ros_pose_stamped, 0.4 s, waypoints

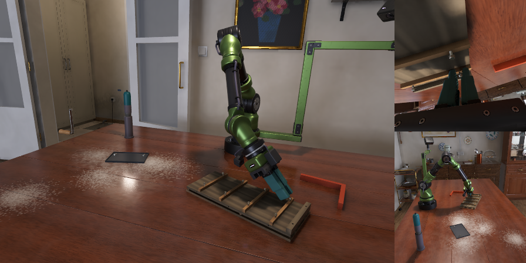R 413 166 46, 16 66 -74, -92 37 12, 11. Camera 1030 119 371, -91 -30 -27, -32 95 3
pose: {position: {x: 0.4128, y: 0.1659, z: 0.0457}, orientation: {x: -0.503, y: 0.784, z: 0.249, w: 0.264}}
gripper: {position: 0.0108}

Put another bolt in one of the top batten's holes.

pose: {position: {x: 0.4125, y: 0.1649, z: 0.0497}, orientation: {x: -0.503, y: 0.784, z: 0.249, w: 0.264}}
